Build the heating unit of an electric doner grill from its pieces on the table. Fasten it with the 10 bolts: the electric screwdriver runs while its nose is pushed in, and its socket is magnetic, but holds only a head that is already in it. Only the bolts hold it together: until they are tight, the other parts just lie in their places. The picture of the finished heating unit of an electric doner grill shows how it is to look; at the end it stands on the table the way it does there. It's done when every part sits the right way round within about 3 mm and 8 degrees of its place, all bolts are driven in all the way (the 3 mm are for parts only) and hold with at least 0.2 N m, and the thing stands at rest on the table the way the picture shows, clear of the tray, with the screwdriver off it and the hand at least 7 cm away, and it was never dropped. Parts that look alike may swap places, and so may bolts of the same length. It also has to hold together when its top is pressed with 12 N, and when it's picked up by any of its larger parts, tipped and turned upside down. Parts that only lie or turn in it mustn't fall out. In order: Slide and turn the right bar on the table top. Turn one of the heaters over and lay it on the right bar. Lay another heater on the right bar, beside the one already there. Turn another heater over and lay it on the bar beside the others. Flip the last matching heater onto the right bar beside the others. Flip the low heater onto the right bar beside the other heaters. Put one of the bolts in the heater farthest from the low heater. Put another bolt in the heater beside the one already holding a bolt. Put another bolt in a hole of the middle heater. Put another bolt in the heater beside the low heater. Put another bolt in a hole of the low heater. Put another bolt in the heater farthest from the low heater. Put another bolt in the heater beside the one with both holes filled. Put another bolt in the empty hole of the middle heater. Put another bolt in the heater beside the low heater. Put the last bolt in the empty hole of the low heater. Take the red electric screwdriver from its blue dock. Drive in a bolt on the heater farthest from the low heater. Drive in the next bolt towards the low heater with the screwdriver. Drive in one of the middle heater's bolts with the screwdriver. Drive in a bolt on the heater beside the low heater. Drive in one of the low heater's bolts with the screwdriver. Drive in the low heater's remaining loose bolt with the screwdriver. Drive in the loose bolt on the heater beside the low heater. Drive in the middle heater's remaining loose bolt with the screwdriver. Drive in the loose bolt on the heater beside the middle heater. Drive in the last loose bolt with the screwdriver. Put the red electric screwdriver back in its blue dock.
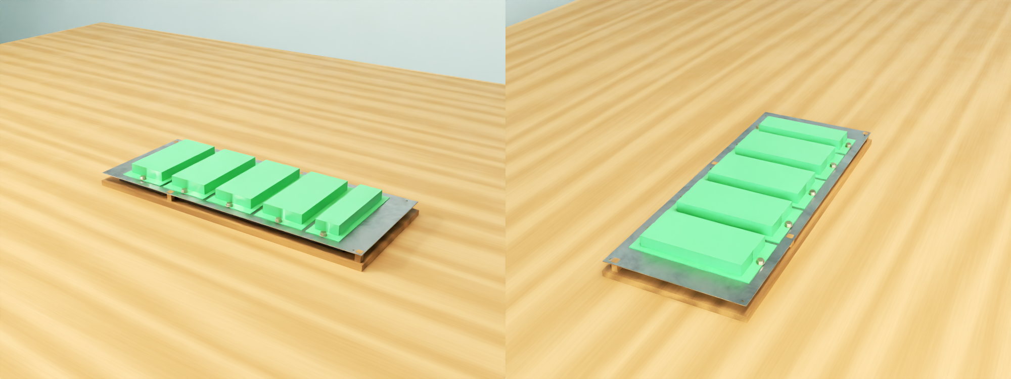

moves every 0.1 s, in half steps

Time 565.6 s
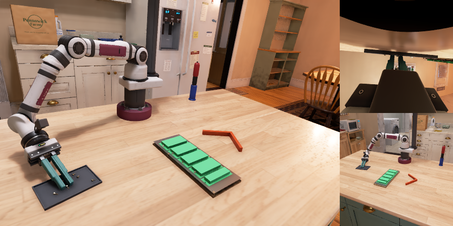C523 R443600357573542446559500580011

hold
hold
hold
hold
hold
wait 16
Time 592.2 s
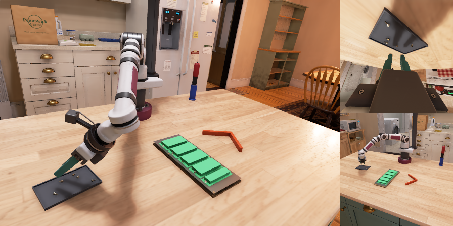C523 R435593363431572512485502401022

R492522500497500505500
hold
hold
hold
hold
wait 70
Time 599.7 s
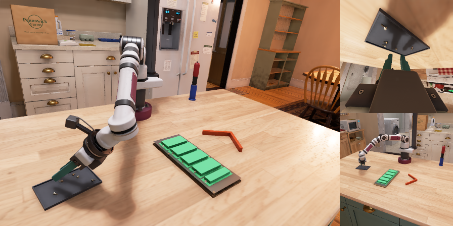C523 R434596363430570511485500401022

R500502500502502500488
R500508502502504500500
R501512504500504500500
R500512502
R502512500500502500500
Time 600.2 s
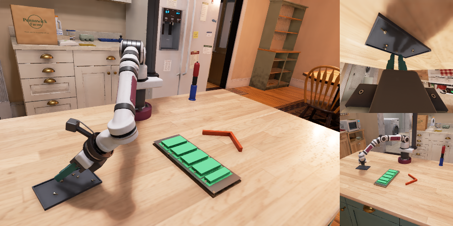C523 R435598364430570513482501402010

R500510500
R500508500
R500508500
R500508500
R500506500
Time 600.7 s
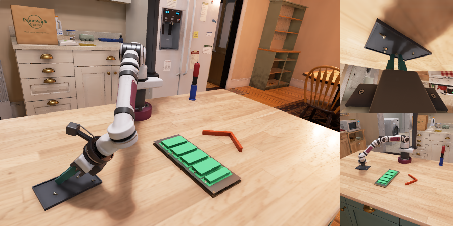C523 R435600364430570514482501402010

R500504500
R498504500
R498504500500500500490
hold
hold
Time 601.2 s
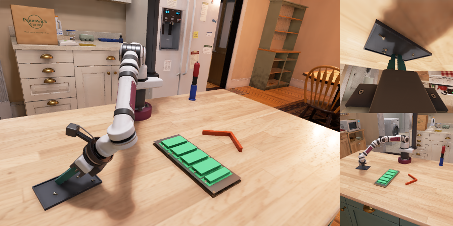C523 R434601364430570513482501402006

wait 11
R500498500
R500492500
R502490500500492500500
R506490501500482500500
R510496500500478500500
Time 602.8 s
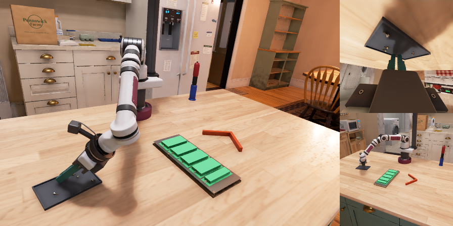C523 R435599364429570508490500401006

R510504500500476500500
R508508500500482500500
R504508501
hold
R500504500500500500514
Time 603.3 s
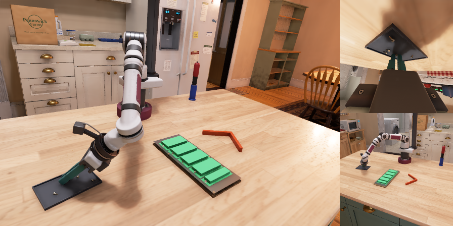C523 R436601364429570501500501400006

R500502500500500500504
hold
hold
hold
R500498500500500508500
R500496500499500521500
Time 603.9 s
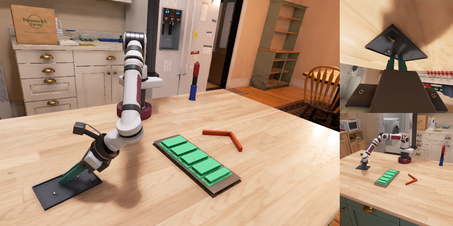C523 R436601364428569501500501400010

R502496500499500531500
R502498500500500535500
R502498500500500535500
R502498501500500533500
R502500501497500523500
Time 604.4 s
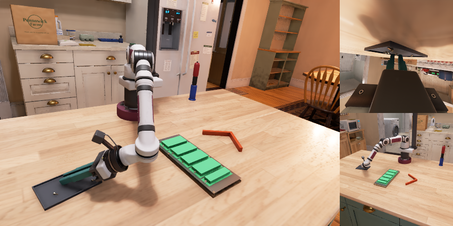C523 R437600364411546501499500400010

hold
hold
hold
hold
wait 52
R500500500502498501500
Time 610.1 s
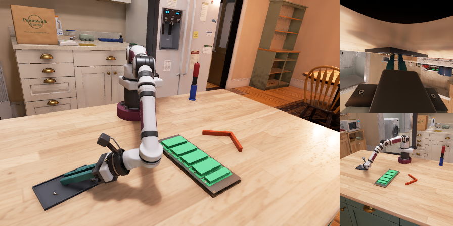C523 R437600364409542500499499400010

R500502500
R500504500
R498506499500500500490
hold
hold
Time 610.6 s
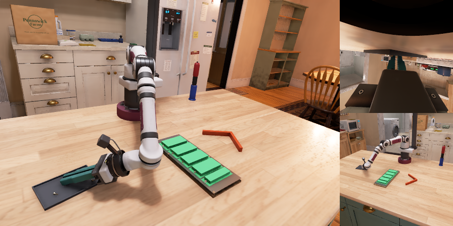C523 R437600363409541500500500400006

R500504502
hold
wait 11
R500502502500500498500
R501488504497500497500
R506468509493502496500
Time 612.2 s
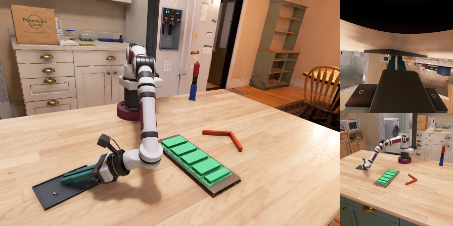C523 R437600364409542499501499400006

R529462526477512489500
R557474546456524480500
R576488560442534473500
R584496566439540472500
R586498565441544469500
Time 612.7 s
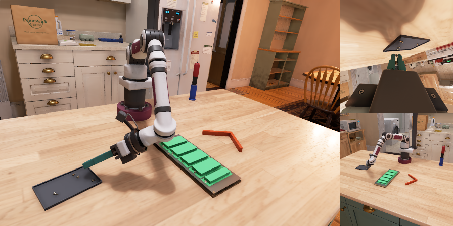C523 R451594375417556497479463409006

R586496565443546469500
R586494563447550468500
R588492565449552467500
R591492568451554467500
R591494570453556466500
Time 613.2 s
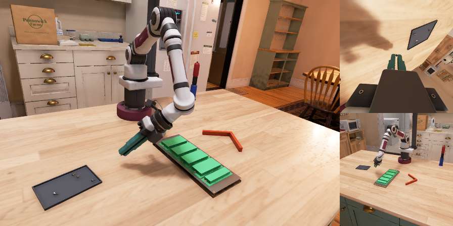C523 R474593391433574495436439453006

R589496569455558468500
R588498565459560467500
R586498565461562466500
R584496564465562465500
R584492566469566464500
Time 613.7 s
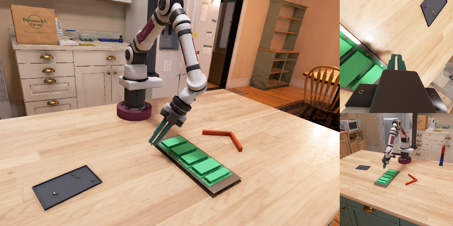C523 R496592408453588493412455515006

R585490568471566464500
R585494570475568465500
R585496568479568464500
R582496566481568465500
R577496561486564466500
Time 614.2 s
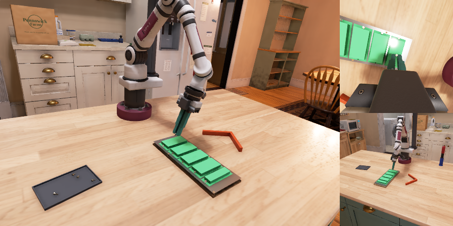C523 R518590424476597491430490571006

R556506544492546475500
R532520523496524484500
R515522509
hold
R502502500500502500500
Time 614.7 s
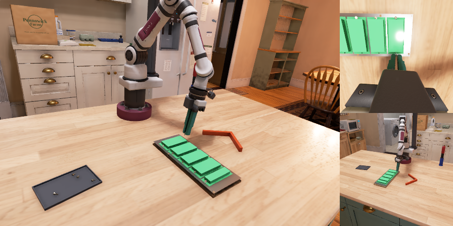C523 R526593431486599490446501584006

R500500500500502500500
hold
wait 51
R500502498
R501506498
R501512496
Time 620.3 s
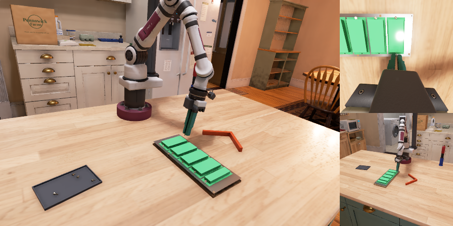C523 R526594430486599491447501585006

R501516498
R500514500
R500512500
R500510500
R500508500
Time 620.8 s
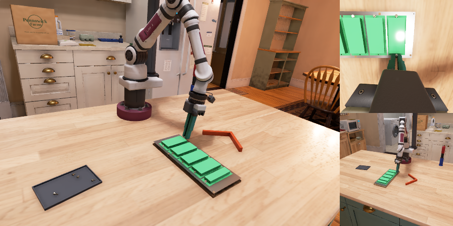C523 R526597430486599491447501585006

hold
R500502500
hold
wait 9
R500502500502500500500
hold
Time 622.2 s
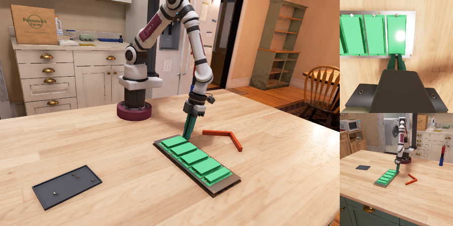C523 R526598430486599491447500585006

R500504500502500500500
R500504500
R500504500
R500504500
R500506500500500498500
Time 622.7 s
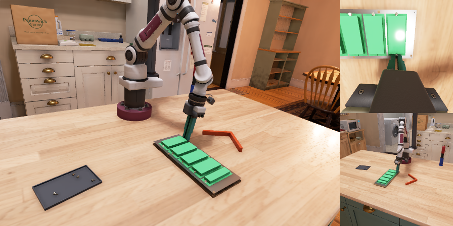C523 R526599430486599492447500585006

hold
R500504500
hold
hold
R500504500500500498515
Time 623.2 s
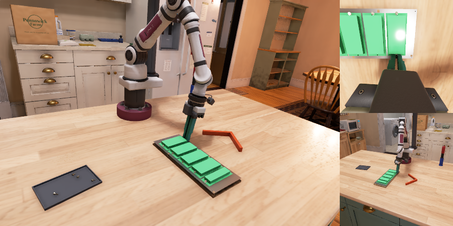C523 R526599430487599492447500585006

R500504500500500498505
hold
R500500500
R497500503
hold
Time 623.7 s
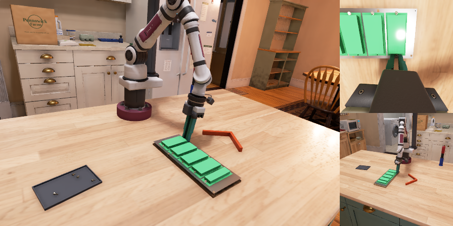C523 R526599430488599491447501585011

hold
R500500500
hold
hold
hold
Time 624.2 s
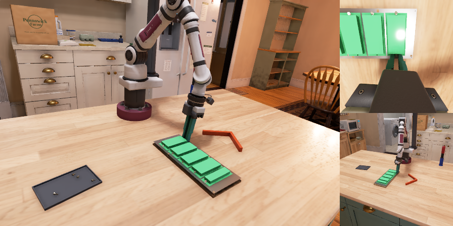C523 R526599430488599491447501585011

hold
hold
hold
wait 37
R500498500
R500482500
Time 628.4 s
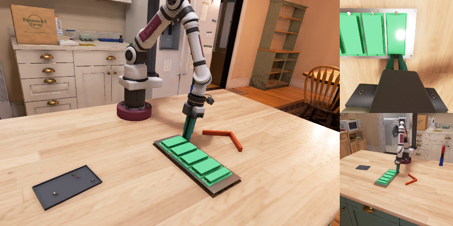C523 R526599430488599491447501585011

R497466495500502500500
R480472468502506500500
R460488436501512498511
R447498416501514498500
R443498411500514498500
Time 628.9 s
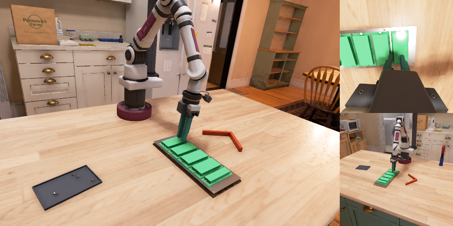C523 R519594420489599494453500588022

R437500412500514498500
R431502414499516496500
R428504417499516496500
R424502418500514498500
R425500422500514498500
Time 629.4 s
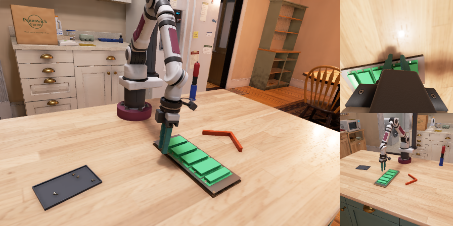C523 R502595398493600497465500594022

R426500424500514498500
R422502424498514499500
R420502425498514499500
R418502425500514498500
R416500428500514498500
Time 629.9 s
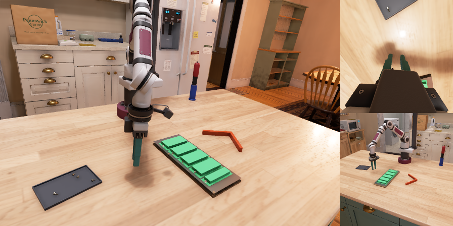C523 R482595379496600499477500597022

R413498431500512498500
R409496432500512498500
R408498436500514498500
R405500439498514499500
R405502441498512500500
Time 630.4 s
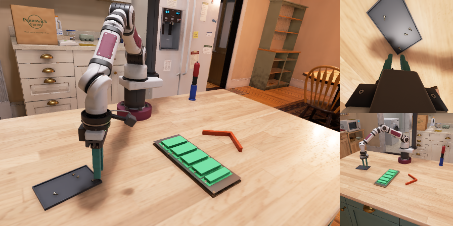C523 R459594363499600500489500599022

R408500442500512500500
R413500449500512498500
R425504457500510498500
R452516471498506500500
R476528487
